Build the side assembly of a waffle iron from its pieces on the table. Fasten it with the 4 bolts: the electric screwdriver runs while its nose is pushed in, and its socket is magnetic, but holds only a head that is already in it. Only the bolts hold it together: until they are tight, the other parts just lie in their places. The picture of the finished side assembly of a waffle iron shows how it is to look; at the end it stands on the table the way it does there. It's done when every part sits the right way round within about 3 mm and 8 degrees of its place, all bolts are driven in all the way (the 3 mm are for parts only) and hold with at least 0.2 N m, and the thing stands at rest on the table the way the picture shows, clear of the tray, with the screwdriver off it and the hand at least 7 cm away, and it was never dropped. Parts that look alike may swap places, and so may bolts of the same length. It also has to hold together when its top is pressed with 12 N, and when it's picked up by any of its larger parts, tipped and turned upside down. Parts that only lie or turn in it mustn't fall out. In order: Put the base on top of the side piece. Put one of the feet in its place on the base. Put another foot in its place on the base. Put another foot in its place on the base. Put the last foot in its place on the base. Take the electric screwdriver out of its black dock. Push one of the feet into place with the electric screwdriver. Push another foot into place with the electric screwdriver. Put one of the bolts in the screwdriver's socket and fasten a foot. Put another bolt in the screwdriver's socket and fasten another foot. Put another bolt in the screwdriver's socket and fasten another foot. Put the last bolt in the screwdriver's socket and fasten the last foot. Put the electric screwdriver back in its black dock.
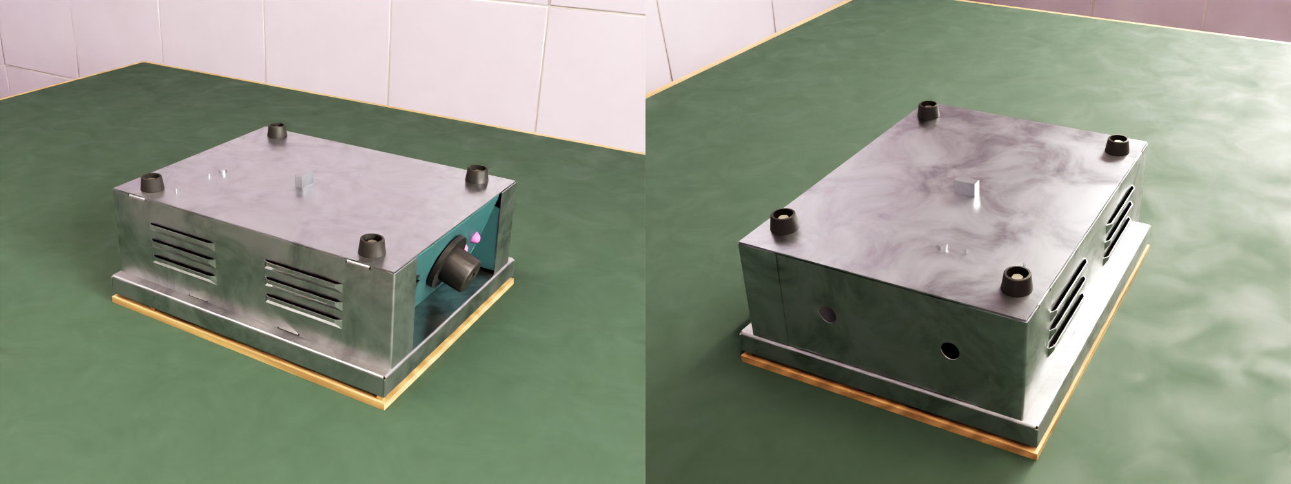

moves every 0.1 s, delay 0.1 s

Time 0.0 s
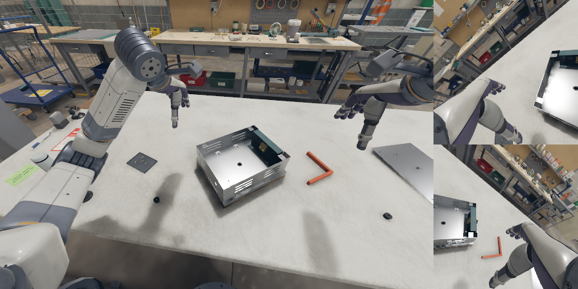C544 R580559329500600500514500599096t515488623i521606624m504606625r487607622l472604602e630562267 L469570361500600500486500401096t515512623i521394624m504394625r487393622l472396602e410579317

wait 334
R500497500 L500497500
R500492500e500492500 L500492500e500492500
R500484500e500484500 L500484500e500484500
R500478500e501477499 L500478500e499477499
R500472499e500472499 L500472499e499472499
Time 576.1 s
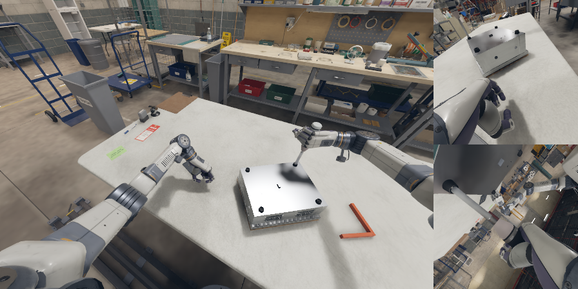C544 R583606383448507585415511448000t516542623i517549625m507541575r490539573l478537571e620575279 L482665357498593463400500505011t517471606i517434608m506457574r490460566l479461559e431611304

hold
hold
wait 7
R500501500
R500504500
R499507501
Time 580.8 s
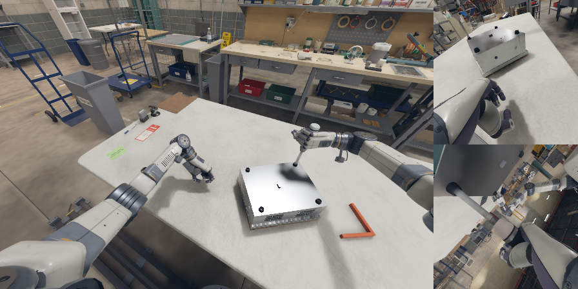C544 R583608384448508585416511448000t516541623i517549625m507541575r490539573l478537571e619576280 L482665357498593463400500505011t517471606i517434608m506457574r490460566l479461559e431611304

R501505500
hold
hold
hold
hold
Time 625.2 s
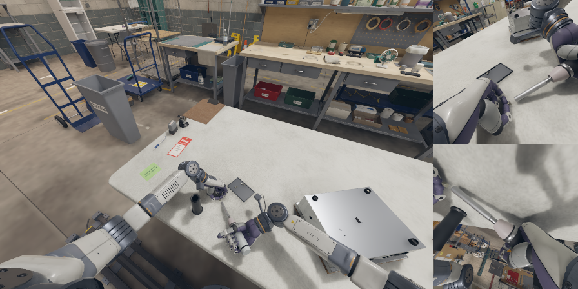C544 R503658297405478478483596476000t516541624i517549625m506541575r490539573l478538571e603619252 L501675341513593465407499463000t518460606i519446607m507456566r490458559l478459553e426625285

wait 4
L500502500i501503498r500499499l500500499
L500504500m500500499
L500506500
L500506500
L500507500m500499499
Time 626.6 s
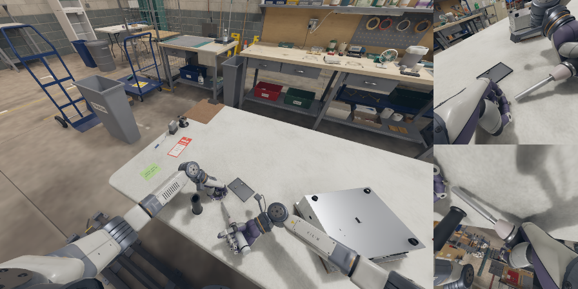C544 R503658297405478478483596476000t516541624i517549625m506541575r490539573l478538571e603619252 L501676342514593465407500462000t518460605i519446607m507455564r489458557l478459552e426625285

L499503499
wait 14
Rt506531484
hold
hold
hold
hold
hold
hold
hold
Rt508531484
hold
hold
hold
hold
hold
hold
hold
hold
hold
hold
hold
hold
hold
Ri507468481
Rt507531484
hold
hold
hold
Lt500498500
hold
hold
hold
hold
hold
hold
hold
hold
hold
hold
hold
Li501503498
hold
hold
hold
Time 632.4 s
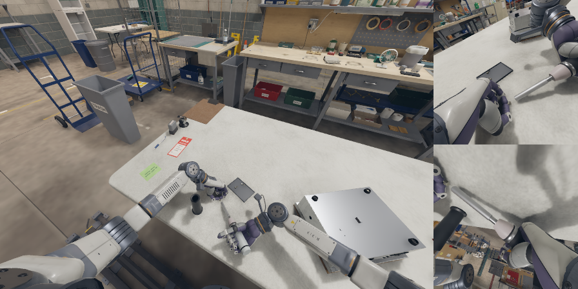C544 R503658297405478478483596476000t516541623i517549625m506541575r490539573l478538571e603619252 L501676342514593465407500462000t518460605i520446607m507455564r489458557l478459552e426625285

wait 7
Ri507467480
hold
Rt506530484
hold
hold
Li500504498
hold
hold
hold
hold
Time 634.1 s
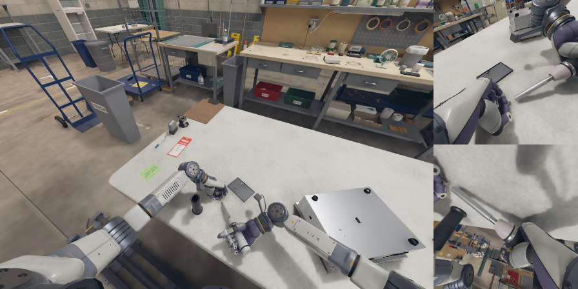C544 R503658297405478478483596476000t515541623i517549625m506541575r490539573l478538571e603619252 L501676342514593465407500462000t518460605i519446607m507455564r489458557l478459552e426625285

Rt507530485
Ri507467480
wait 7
R498501501
R496503503
R494504504
R496504506
R497502506 L499502500
R498501506
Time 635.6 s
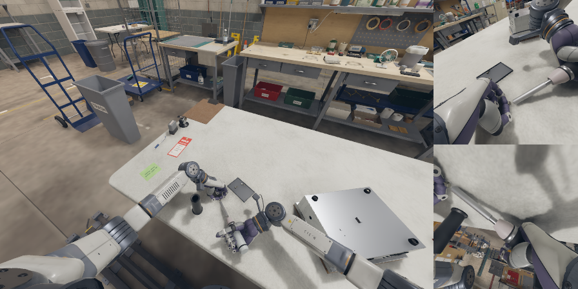C544 R501660299405478478483596477000t515541623i517549625m506541575r490539573l478538571e601620254 L501676342514593465407500462000t518460605i519446607m507455564r489458557l478459552e426625285

R498500505t508530484
R499500504
hold
R501500504
hold
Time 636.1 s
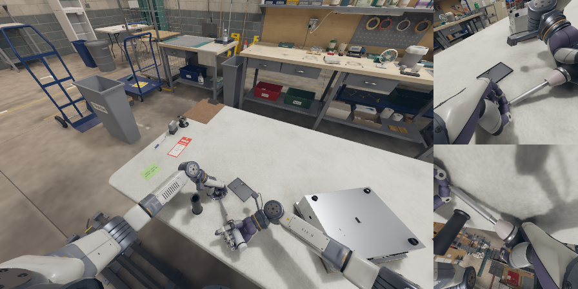C544 R501660300405478478483596477000t516541623i517550625m506541575r490539573l478538570e600620255 L501676342514593465407500462000t518460606i519446607m507455564r489458557l478459552e426625285

R501500504 L500503499
hold
R501500504
hold
R501500504
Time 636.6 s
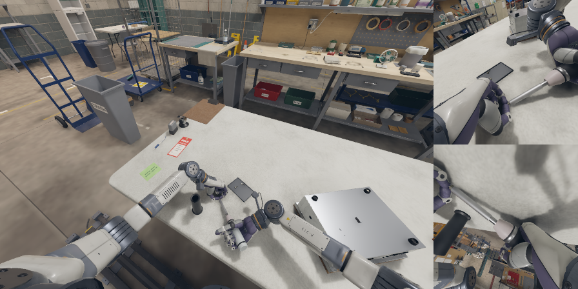C544 R501660301405478478483596477000t516541623i517550625m506541575r490539573l478538570e600620255 L501676342514593465407500462000t518460606i519446607m507455564r489458557l478459552e426625285

hold
R500500504
R499499505
R498499505
R498499506
R497499506
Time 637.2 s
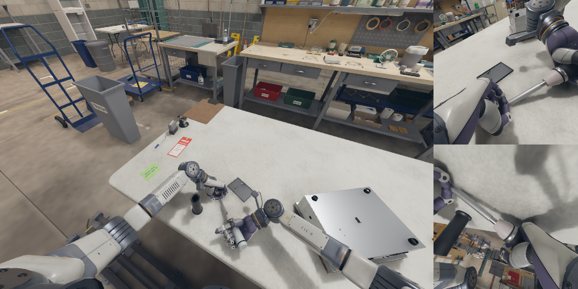C544 R501660302405478478483596476000t516541623i517550625m506541575r490539573l478538570e600620256 L501676342514593466407500462000t518460605i519446607m507455564r489458557l478459552e426625285

R497499506
R497499506
R497499506 L500504498
L500503498
R498499505
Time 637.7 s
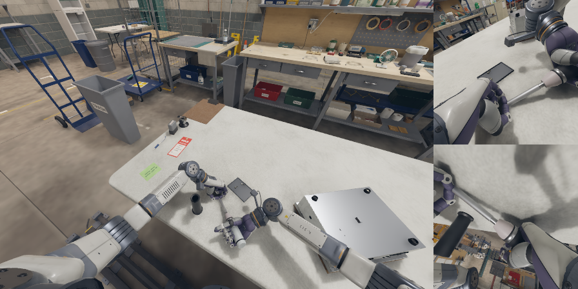C544 R500660303405478479483596476000t516541623i517550625m506541575r490539573l478538571e599620257 L501676343514593466407500462000t517460605i519446607m507455564r489458557l478459552e426625285

L500504497
R499498504
hold
hold
R500499501t506530485
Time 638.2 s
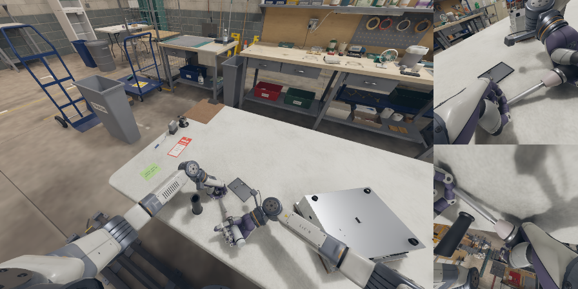C544 R500659303405478479483596476000t516541623i517550625m506541575r490539573l478538570e599620257 L501676343514593466408500462000t517460605i519446607m507455564r489458557l478459552e426625285

R501500500
R502500499
R501499499
Rt507530484
hold
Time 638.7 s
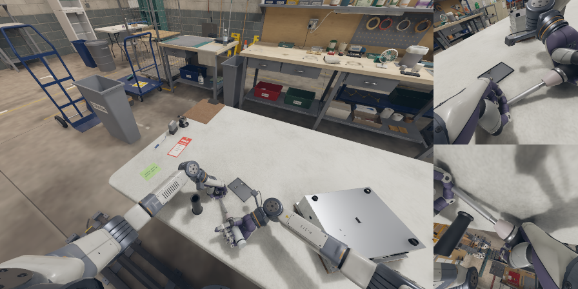C544 R501659302405478478483596476000t515541623i517549625m506541575r490539573l478538570e600620256 L501676342514593466407500462000t517460605i519446607m507455564r489458557l478459552e426625285

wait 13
Lt500499500i500502499
Rt508530484 L500503496t500501500i500499500
L500502496t500503500i500498500
L500500497t500505501i500496500
R502496495 L499495501t500511502i499489501m500501503r500500502l500500502
R506489486 L498489507t500511502i498488501m500501505r501502503l500500503
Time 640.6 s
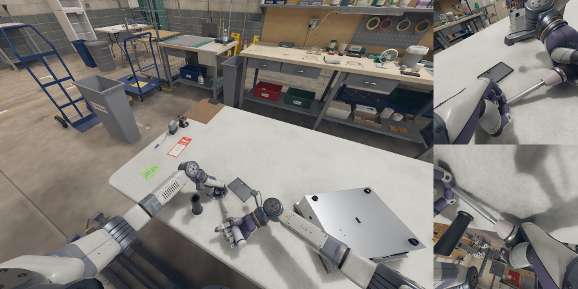C544 R500659302405478478483596476000t516541623i517549625m506541575r490539573l478538570e600620256 L501676342514593465407500462000t517463605i519443607m507455564r489458557l478459552e426625285

R513476480498499499500 L494481515t500508502i498492501m499501507r501502504l501502505
R520462480495501499500 L492476520t500503500i499498500m499500506r500500502l501501503
R527453484492502498500 L491476521i500501500m500500505r500500502l500500502
R530452487489502498500 L493481518t500499499r500500502l500500502
R533453490487502497500 L495488512
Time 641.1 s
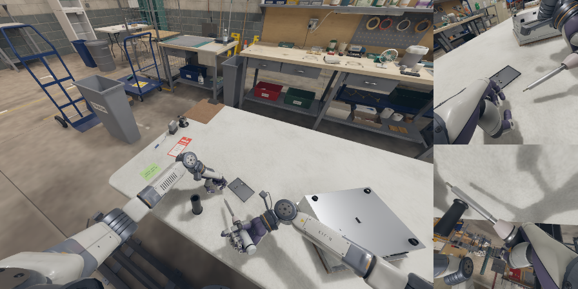C544 R509644294404478482484594469000t516541623i517549625m506541575r490539573l478538570e614611249 L498667350514593465407500462012t517472606i517433608m506456573r490459562l478460557e425621291

R535454492486503497500 Lr500500502
R538456493485503497500 Lr500500502
R539457493484503498500 Lr500500502l501501501
R541458493483504497500
R541459493482504497500
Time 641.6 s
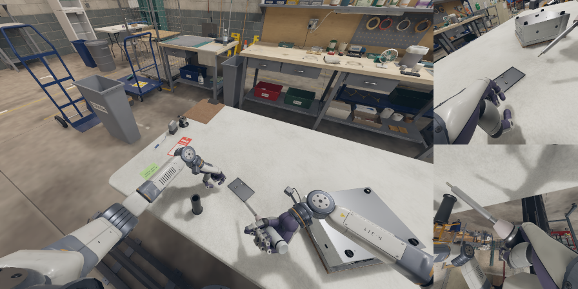C544 R527623291402479493486584447000t516541623i517549625m506541575r490539573l478538570e628594242 L497665352514593465407500462011t517471606i517434608m507456574r490459565l479461559e425620292

R543461493481504497500
R544463493481504497500
R547466494480505496500t506530485
R548468495479505496500
R551471495478505496500
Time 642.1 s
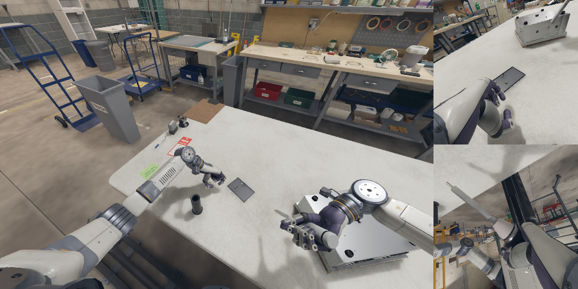C544 R548605288401486507486564424000t516541623i517549625m506541575r490539573l478538570e638575232 L497665352514593465407500462011t517471606i517434608m507456574r490459565l479461560e425620292

R553475495477505496500
R555481495477505496500t507530484
R556488495476505496500
R554496495477505496500
R548504495479505496500
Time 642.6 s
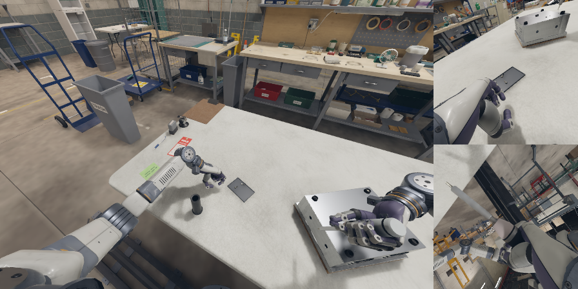C544 R575596287402498519482531407000t516541623i517549625m506541575r490539573l478538570e640561224 L497665352514593465407500462011t517471606i517434608m507456574r490459565l479461560e425620292

R537511497483504497500
R525515498488503498500
R513514500
R505508500
R501503500499500499500
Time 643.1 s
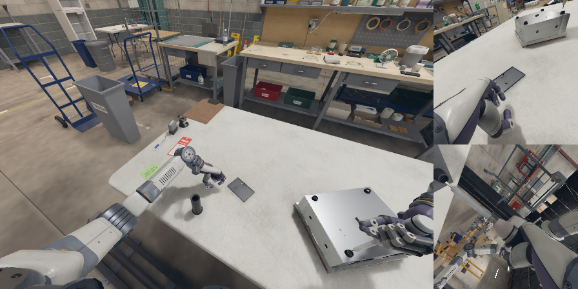C544 R589601286403505523477512403000t516541623i517549625m506541575r490539573l478538571e640562224 L497665352514593465407500462011t517471606i517434608m507456574r490459565l479461560e425620292

hold
hold
hold
hold
hold
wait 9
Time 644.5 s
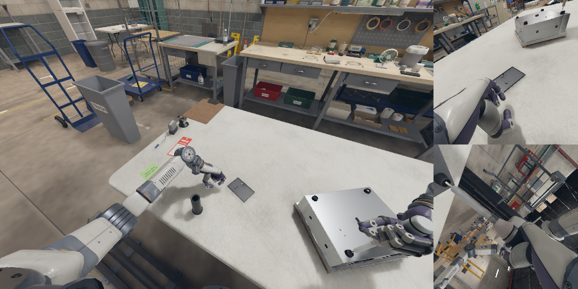C544 R589601286403506523477511403000t516541623i517549625m506541575r490539573l478538571e640562224 L497665352514593465407500462011t517471606i517434608m507456574r490459565l479461560e425620292

hold
hold
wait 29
R499499500
R497499499t508530484
R496499499
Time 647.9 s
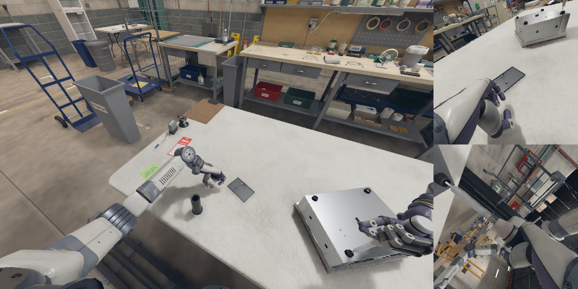C544 R589601286403506523477511403000t516541623i517549625m506541575r490539573l478538571e640562224 L497665352514593465407500462011t517471606i517434608m507456574r490459565l479461560e425620292

R497501499
R499502500
R500504500
R500504500
R500503500
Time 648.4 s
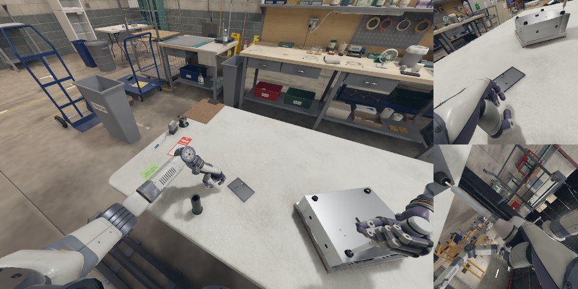C544 R588602285403506523477511403000t516541623i517549625m506541575r490539573l478538571e640563224 L497665352514593465407500462011t517471606i517434608m507456574r490459565l479461560e425620292

R500502500
R500502500
R500502500
R500502500t506530484
hold
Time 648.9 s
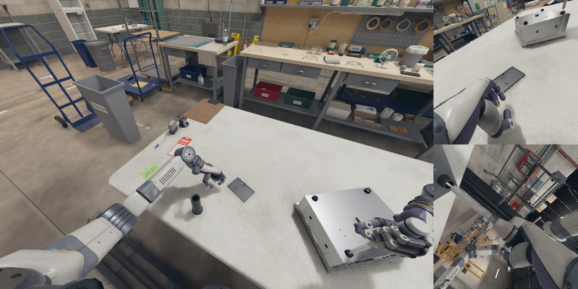C544 R588604286403506523477511403000t516541623i517549625m506541575r490539573l478538571e640563225 L497665352514593465407500462011t517471606i517434608m507456574r490459565l479461560e425620292

R500502500
R500502500
R500502499
R500502499
R500502500
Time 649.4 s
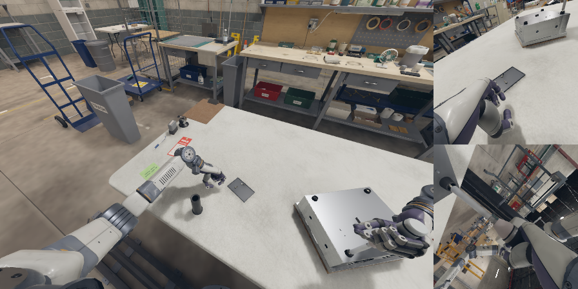C544 R588605285403506523477511403000t516541623i517549625m506541575r490539573l478538571e640564225 L497665352514593465407500462011t517471606i517434608m507456574r490459565l479461560e425620292

R499502500
R499502500
R499502500
R500502500
R500499500
